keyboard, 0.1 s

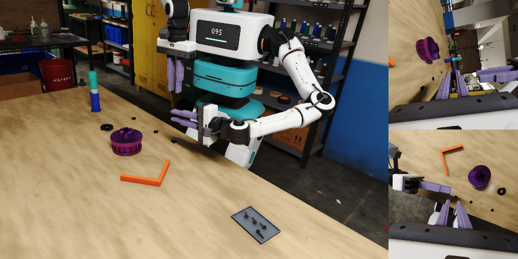R -48 330 957, 0 100 1, -85 0 53, 21. L -42 418 919, -79 10 61, -6 -99 9, 16. Base. Camera 1337, 3 46 89, 100 -6 0

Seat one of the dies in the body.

R> f7 e1 L> a3 r2 w2 i1 j1 x7
